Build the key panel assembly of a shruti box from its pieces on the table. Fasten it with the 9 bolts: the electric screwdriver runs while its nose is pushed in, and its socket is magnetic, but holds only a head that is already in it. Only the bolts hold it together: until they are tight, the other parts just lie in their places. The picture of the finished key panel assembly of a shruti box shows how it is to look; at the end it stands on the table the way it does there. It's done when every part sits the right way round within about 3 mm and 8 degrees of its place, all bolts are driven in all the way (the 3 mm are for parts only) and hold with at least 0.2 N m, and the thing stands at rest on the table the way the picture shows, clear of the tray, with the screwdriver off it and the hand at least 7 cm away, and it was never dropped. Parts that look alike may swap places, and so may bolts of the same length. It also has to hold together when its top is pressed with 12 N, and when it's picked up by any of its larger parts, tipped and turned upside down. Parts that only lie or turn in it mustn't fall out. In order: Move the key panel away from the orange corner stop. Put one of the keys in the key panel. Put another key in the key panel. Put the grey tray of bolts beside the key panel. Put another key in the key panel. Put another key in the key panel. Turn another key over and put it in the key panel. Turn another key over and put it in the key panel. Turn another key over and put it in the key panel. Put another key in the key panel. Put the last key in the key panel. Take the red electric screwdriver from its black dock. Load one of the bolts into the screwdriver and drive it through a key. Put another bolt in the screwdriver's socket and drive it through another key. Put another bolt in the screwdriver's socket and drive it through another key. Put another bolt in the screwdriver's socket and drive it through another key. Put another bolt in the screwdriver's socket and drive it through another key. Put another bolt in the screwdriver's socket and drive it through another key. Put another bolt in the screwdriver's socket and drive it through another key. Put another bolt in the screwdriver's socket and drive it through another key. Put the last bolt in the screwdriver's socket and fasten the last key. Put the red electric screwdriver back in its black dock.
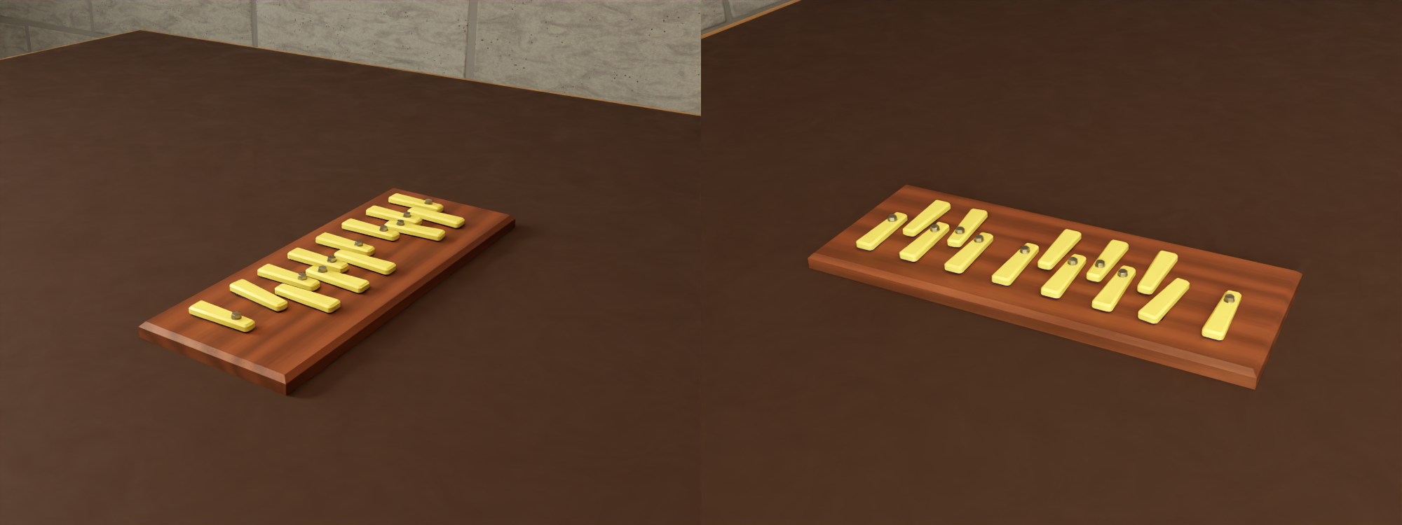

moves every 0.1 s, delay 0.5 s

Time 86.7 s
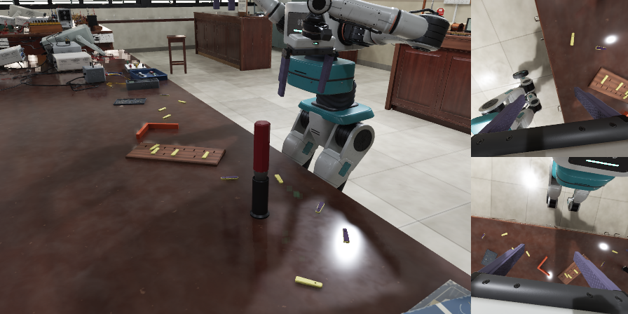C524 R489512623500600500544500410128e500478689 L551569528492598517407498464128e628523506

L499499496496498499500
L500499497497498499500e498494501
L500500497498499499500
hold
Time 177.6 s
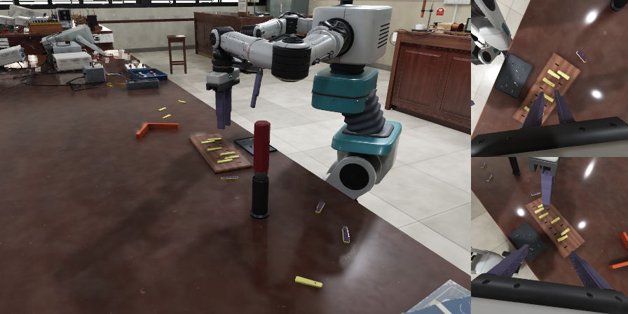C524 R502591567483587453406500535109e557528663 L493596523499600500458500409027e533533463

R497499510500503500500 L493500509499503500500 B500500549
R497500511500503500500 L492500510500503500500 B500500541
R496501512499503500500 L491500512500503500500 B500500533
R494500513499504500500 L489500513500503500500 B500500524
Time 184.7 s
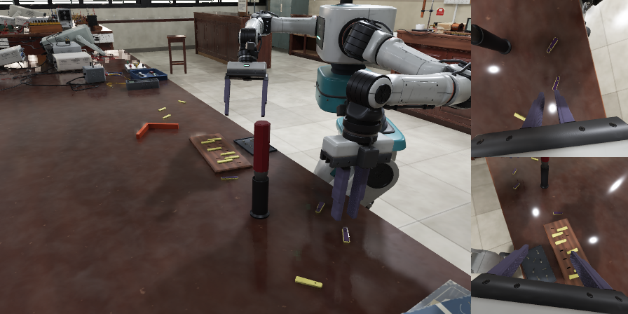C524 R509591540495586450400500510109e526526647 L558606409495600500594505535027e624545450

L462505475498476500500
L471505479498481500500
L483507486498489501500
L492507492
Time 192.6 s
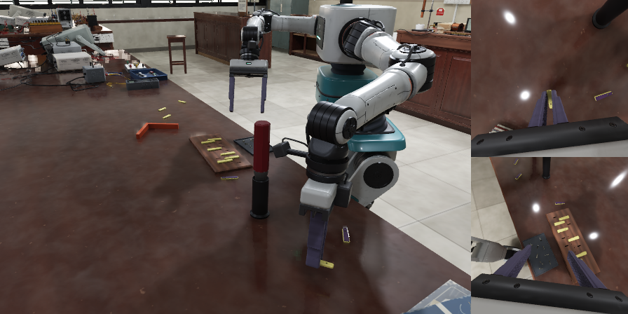C524 R511591554495589454401499510095e528525656 L541613387498600497545504589012e592535441

R507503552507500499500e522495532 L502499550501528499500
R508502552506500499493 L491500552502528499500e511500505
R508501552506500499500 L487501553503528499500
R509502552507500498493e528497528 L487502553502528499500e501500501
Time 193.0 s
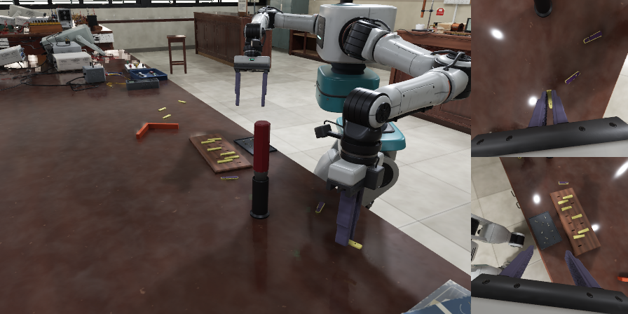C524 R514593577495592462401499510082e534523673 L557611400497600497571504571012e617540446

R510500552507500499500 L487501552501528499500
R510502553507500499494 L487501551502528500500e496498498
R509503553506500499500 L487501553502528500500
R508502553506500499493 L486501554501528499500e486498493
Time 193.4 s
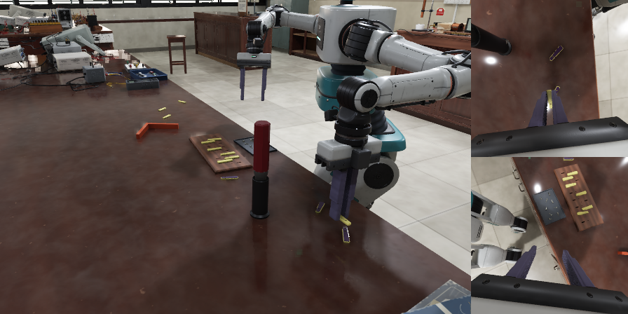C524 R518594600496595470400499510068e544522688 L557611421498600498593503537012e628540451

R508501555507500499500 L487500553501528499500
R507500555507500499493 L487499552501528500500
R507501554506500499500 L488499552501528500500e471497488
R507502553506500499493e533507511 L484497549501526500500
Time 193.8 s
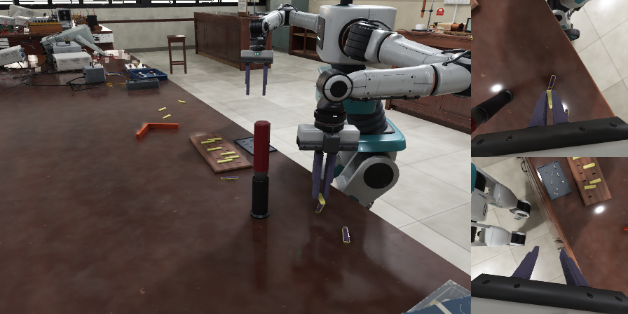C524 R522594623497598479400499510055e558521701 L551611443498600500600502495012e628539451

R508502553507500499500 L476497544501523499500
R508501550507500499495 L467499538501520499500
R508502545506500499500 L462502533500517500500
R505501537505500499500 L459501532500516500500
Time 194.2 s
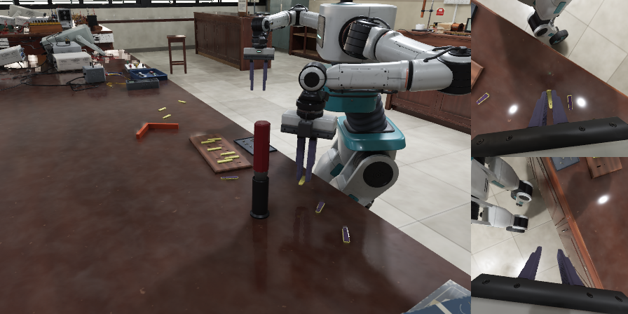C524 R525595646498599487400499510041e574522710 L545611466499600500589501454012e620537447

R504500525 L458499531500515500500
R502500515502500500500 L457499531501514501500
R500500506 L458501531501515501500e445488518
R500500501501500500503 L460505529500515501500
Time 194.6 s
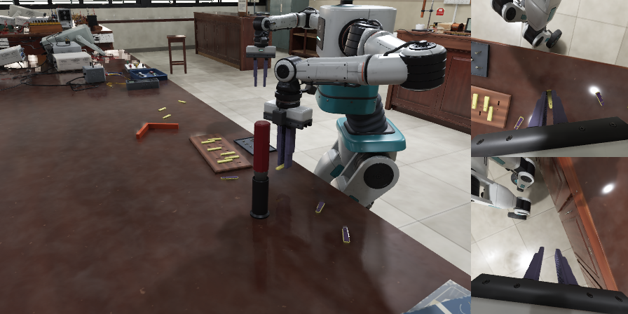C524 R529596669499600496400500510029e589525715 L533610485501600501569500427012e597533441

L464509525500512501500
L474513519501509501500
R500499500500501500495 L486513510
L494511504500501501500
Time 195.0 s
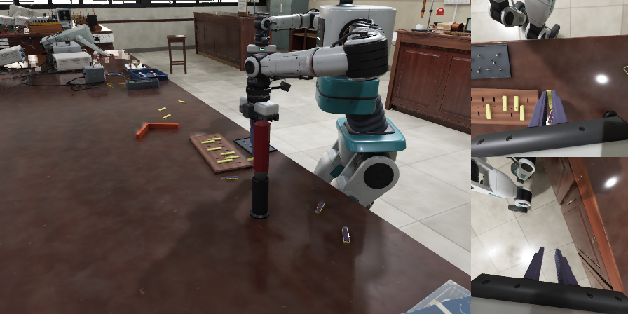C524 R530596678500600499400500509029e595527716 L517610497501600500553500415012e569529444

R500500500500500500500
R500501500500500500505
hold
hold
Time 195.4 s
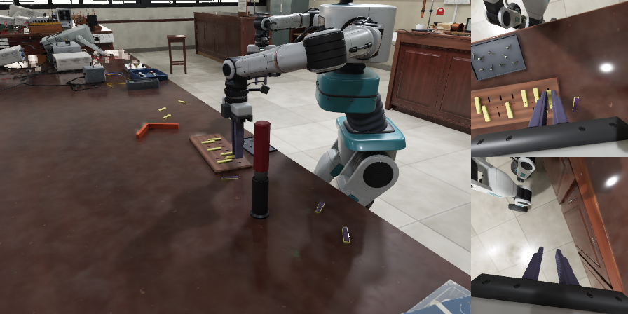C524 R530596679500600500400500510032e595526716 L501615508501600500535500406012e550527453

hold
hold
hold
hold
hold
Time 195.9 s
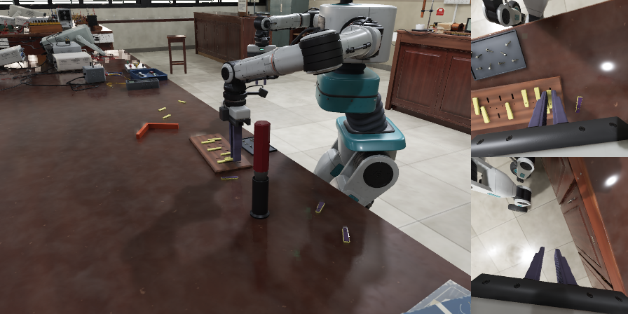C524 R530596679500600500401500510027e595526716 L500617509501600500535500406012e548528454

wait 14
L502501500
L505501500500499500500
L507502500
L505504499
L502506500
L500506500
L500505500
hold
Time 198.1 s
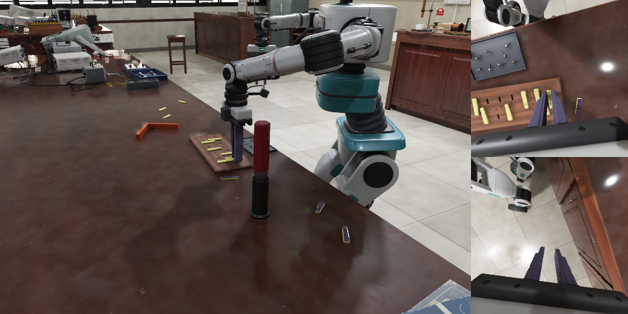C524 R530596679500600500401500510027e595526716 L502617509501600500536500407012e548528454

hold
hold
hold
hold
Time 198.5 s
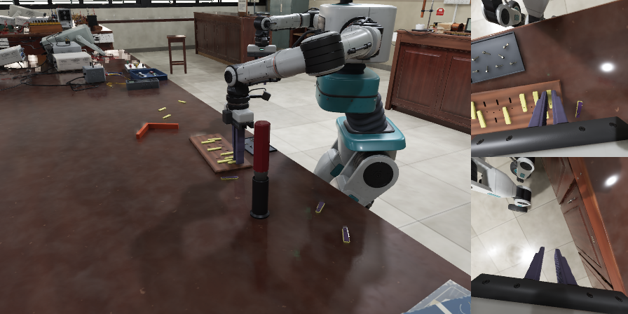C524 R530596679500600500401500510027e595526716 L503619509501600500536500407012e549529454

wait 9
L500502500500500500514
L500502500500500500511
hold
L500501500
hold
hold
hold
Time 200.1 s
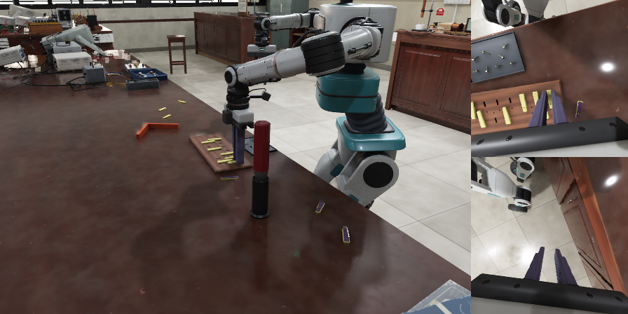C524 R530596679500600500401500510027e595526716 L503619509501600500536500407012e549529454

hold
hold
hold
hold
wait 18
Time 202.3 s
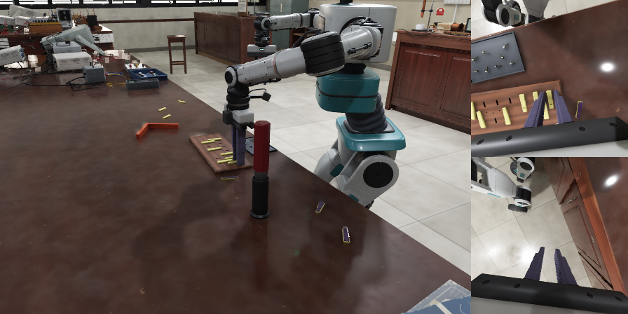C524 R530596679500600500401500510027e595526716 L503619509501600500536500407023e549529454

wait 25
L500500500
L500495500
L500487500
L499474499
L499464499
L499461500
L500464501
L501474501
L501484500
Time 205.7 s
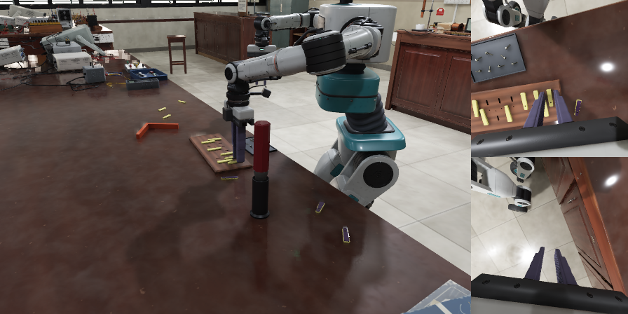C524 R530596679500600500401500510027e595526716 L503615509501600500536500407023e549528453

L500493500
hold
hold
L500500500
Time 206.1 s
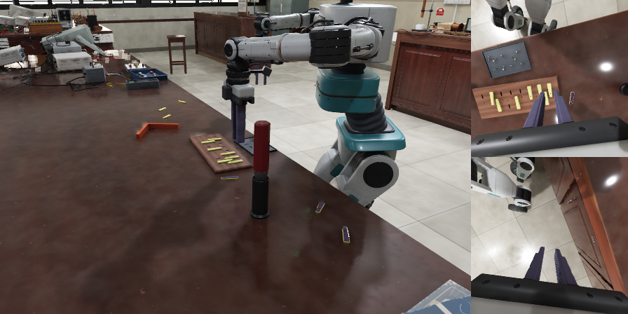C524 R530596679500600500401500510027e595526716 L502601509500600500536500407023e552524452

hold
hold
B500500498
R502500501 L498500502 B500500492
R506500504500501500500 L496500507500501500500 B500500484
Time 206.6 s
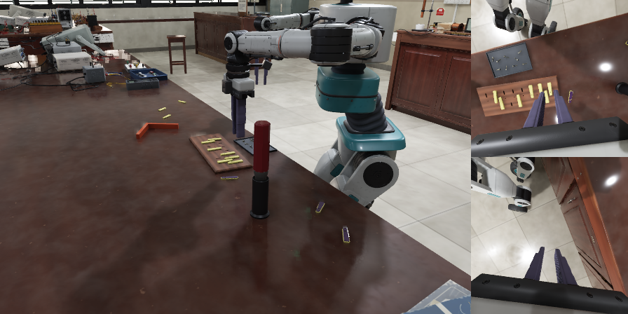C524 R530596679500600500401500510027e595526716 L503597509501600500536500407023e552523452

R510500508500503500500 L494500511500503500500e489495508 B500500475
R512500510500504500500 L493500513500504500500 B500500467
R514500509500504500500 L492499515500504500500 B500500459
R514500508500503500500 L493500515500504500500 B500500452
R514500508500503500500 L494500514500503500500 B500500445
R514500506500503500500 L495500513500503500500 B500500439
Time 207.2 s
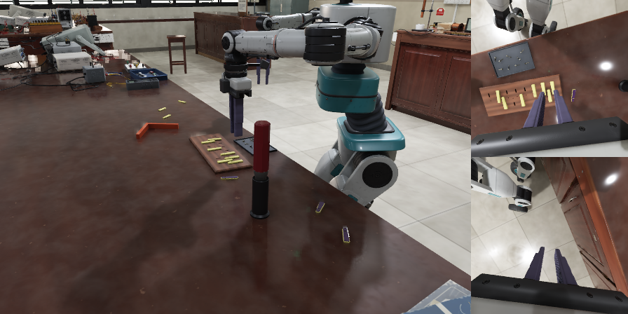C524 R534596681500600500401500513027e600526716 L500597513501600500533500406023e547523454

R513500505500503500500 L497500513500503500500 B500500433
R512500504500503499500 L498500512500503501500 B500500428
R510500503500503499500 L498500511500502501500 B500500425
R509500501500502500500 L499500509500502500500 B500500422
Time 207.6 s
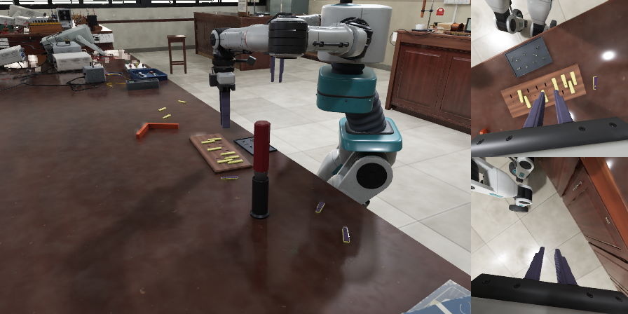C524 R553596693499600500405499530027e624528716 L491597533501600500516500401023e528521468

R508500501 L500500507 B500500420
R506500500500501500500 L501500505501501500500 B500500418
R504500500 L500500504501501500500 B500500418
B500500418
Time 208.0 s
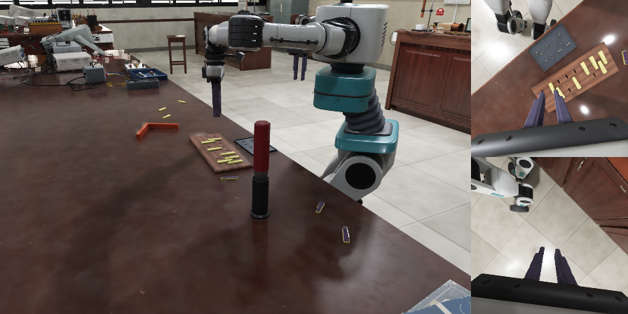C524 R583596703500600500415500553027e658530707 L483597563501600500491500400023e505521492

B500500420
R498500500 L500500498 B500500423
R496500501 L499500496500499501500 B500500426
R495500502499499500500 L498500495 B500500430
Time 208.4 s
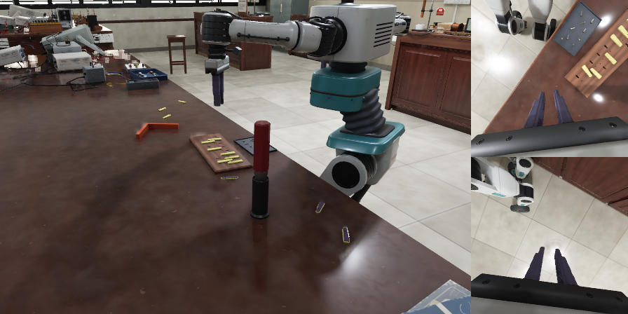C524 R617596706499600500432499573027e691531689 L484597597501600499465500406023e486521523

R494501502499498500500 L497500494500498500500 B500500435
R492500503500498500500 L495500492 B500500441
R490500504500498499500 L494500491500498500500 B500500447
R489500506500497499500 L493500490500497500500 B500500454
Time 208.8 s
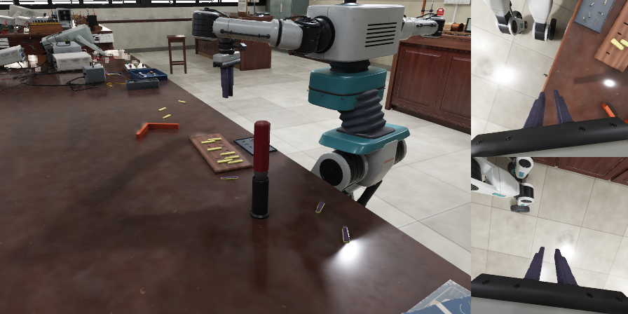C524 R649596700499600500452499588027e716531666 L493597628501600499443500418023e477521554

R488500507500497500500 L493500490500497500500 B500500461
R488499507500497500500 L492500489500497500500 B500500469
R487500508500497500500 L491500488500496500500 B500500478
R485500509501496500500 L490500486500496500500 B500500486
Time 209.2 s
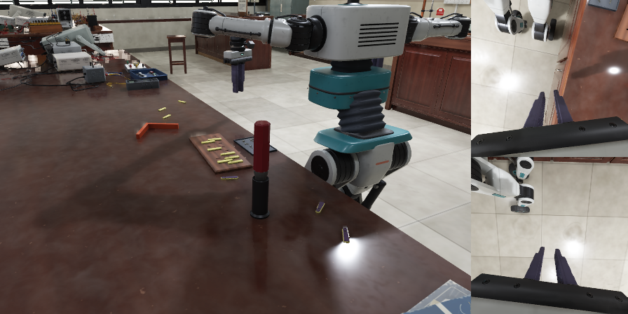C524 R670596691499600500468500595027e730530646 L504597647501600499430500429023e474521579

R485500509501496500500 L489500486500496500500 B501500494
R487500508500497500500 L490500488500497500500 B510500499
R489500506500497500500 L493500491500498500500 B523500501
R493501506 L495501496500498500500 B533500500
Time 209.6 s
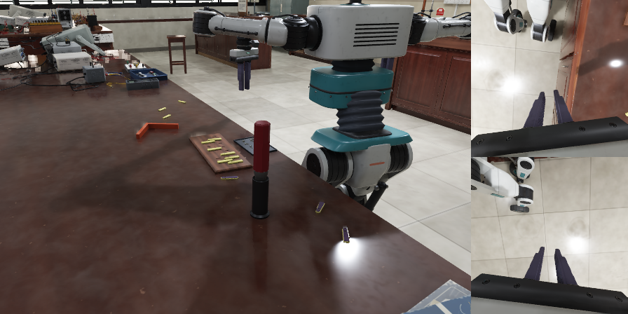C524 R679596686500600500476500597027e735528638 L510597656500600499424500435023e474522590

R497501504 L498501499 B532500499
L500500499 B520500499
R500499499 B506500502
R498499499500499500500 L499499496 B499500506
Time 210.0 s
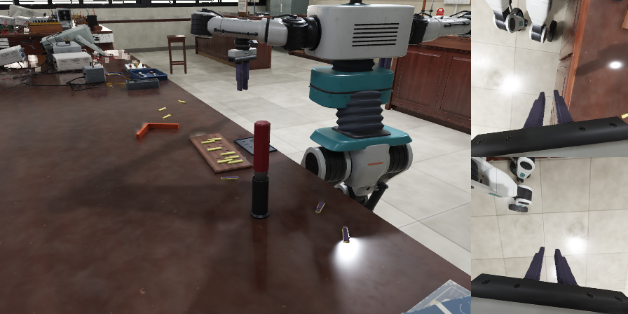C524 R675595689500600500473500596027e733527643 L507596653500600500426500432023e472523587

R494499502500498500500 L496500494500499500500 B498500512
R491500505500498500500 L494501493500498500500 B499500519
R490500505500498500500e494494510 L494500491500497500500 B500500525
R489500505500497500500 L494499489500497500500 B500500530
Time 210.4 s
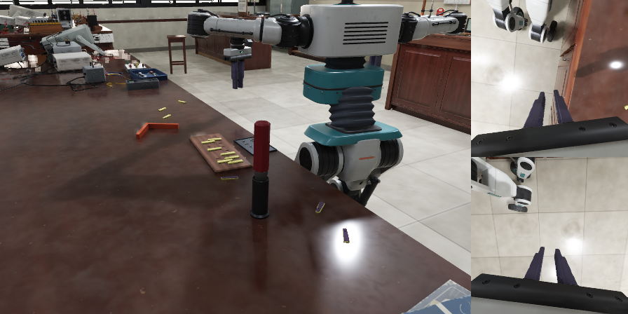C524 R669596703500600500472500596027e728527656 L502597665500600499427500431023e468523597

R489500505 L494500490500497499500 B500500536
R490501504500498500500 L494501490500497499500 B501500542
R489499504500497500500 L495500490500498500500 B501500547
R489499504500497500500 L496500490500498500500 B500500552
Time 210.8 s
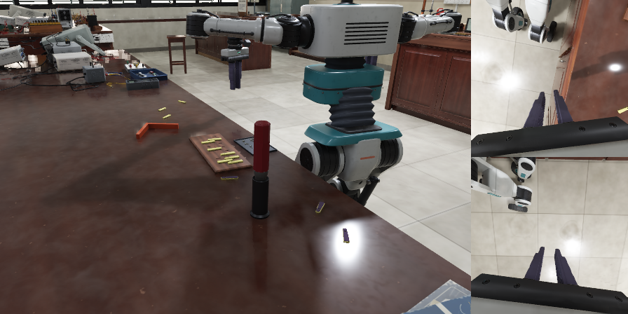C524 R663596706500600500466500594027e725526663 L498597658500600499431500428023e468524589

R490500503500498500500 L497500490500498500500 B500500557
R490500501501498501500 L497500490500498500500 B500500561
R490500501501498501500 L497500491499498500500 B500500565
R491500501500498500500 L498500491499498500500 B500500569
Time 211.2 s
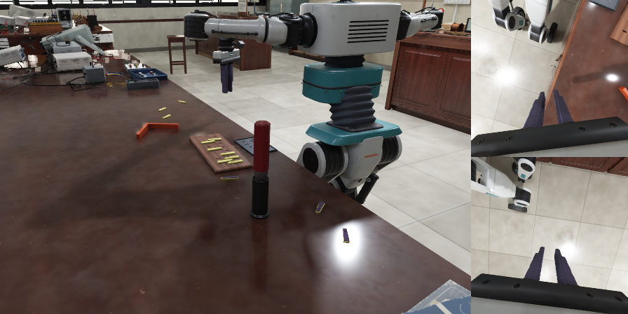C524 R646596713500600500453500588027e713525679 L489597642501600500443501418023e469523569

R492500501500498500500 L499500492500498500500 B500500573
R492500500500498500500 L499500493500498500500 B500500575
R493499499500498500500 L500500493500498500500 B500500578
R494500499 L500500494 B500500580
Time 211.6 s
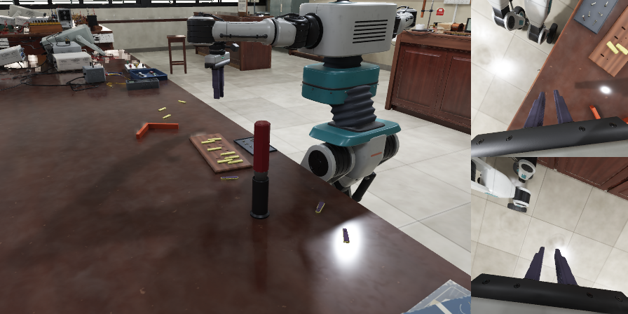C524 R620596718500600500436500577027e692524699 L481597617501600500460501408023e476524541

R495500499500499500500 L501500495500499500500 B500500582
R496500499 L501500495 B500500584
R497500498500499501500 L501500496499499500500 B500500585
R498500498 L501500497 B500500585
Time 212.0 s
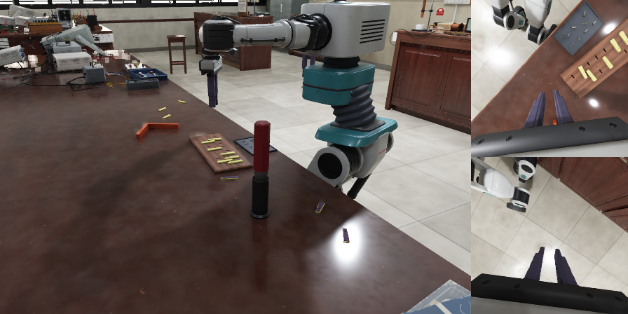C524 R588596718500600500419500559027e663524716 L479597585501600500484500401023e492525511

R499500499 B500500585
B500500585
B500500584
R501500501 L500500501500500500500 B500500582
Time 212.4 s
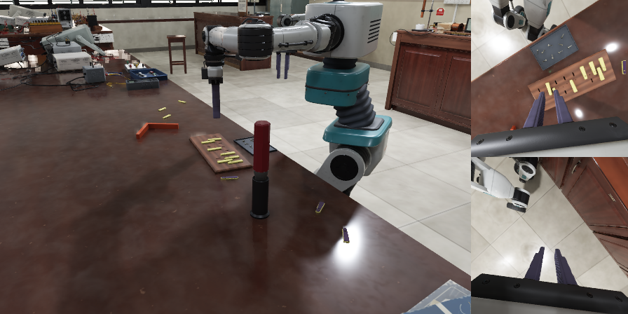C524 R555596709500600499406501535027e627524727 L485597551501600501511501401023e517526483

R502500502 L499500502 B500500580
R502500503 L498500503 B500500579
R502500503501501500500 L497500503500501500500 B500500576
R503500503 L497500503 B500500573
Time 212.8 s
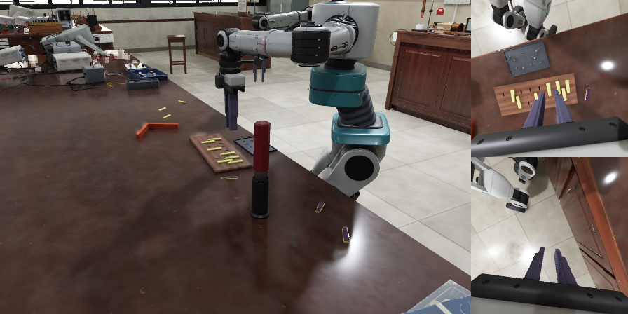C524 R525596691500600499400500509027e591524727 L499597521501600500537500407023e548526464

R503500504500501500500 L496500503500501500500 B500500569
R503500506499502500500 L495500504500502500500 B500500566
R503500507 L494500504 B500500562
R504500507500502500500 L493500504500502500500 B500500557
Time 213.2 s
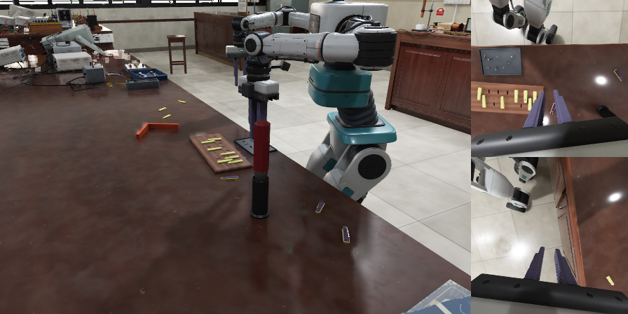C524 R504596669500600499401500485027e558524720 L519597497501600501558500419023e580526453

R504500508 L493500504500502500500 B500500552
R504500509500502501500 L492500505500502500500 B500500547
R503500509500503501500 L491500505500502500500 B500500542
R503500509500503500500 L491500504500502500500 B500500537
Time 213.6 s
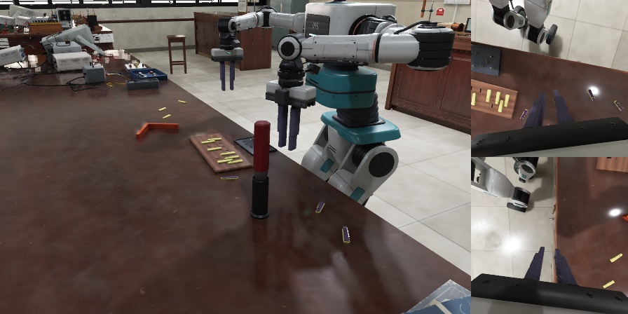C524 R490596647500600500406500466027e534524708 L539597482500600501573500431023e607525451

R503500510 L491500504500502500500 B500500531
R503500511500502500500 L490500504500503500500 B500500525
R503500512500503500500 L489499505499503500500 B500500519
R503500512500503500500 L489499505500503500500 B500500513
